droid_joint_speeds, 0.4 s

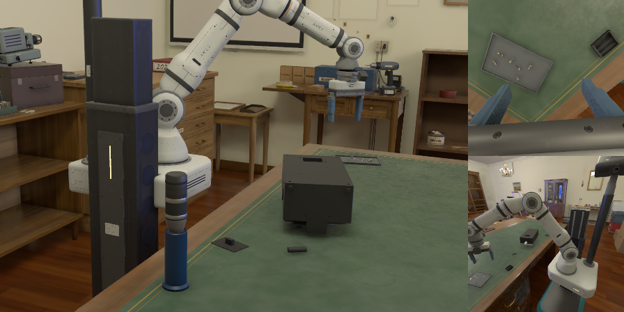R joints 53 31 87 0 62 77, 413 -462 153, 0 0 -100, -77 64 0, 93. Torso joints 380. Base. Camera -1402 -920 461, 88 41 -24, 43 -90 3

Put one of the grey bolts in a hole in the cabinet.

[-0.04, 0.45, -0.45, 0.00, 0.00, -0.59, 0.16, 0.000, 0.000, 0.000, 0.000]
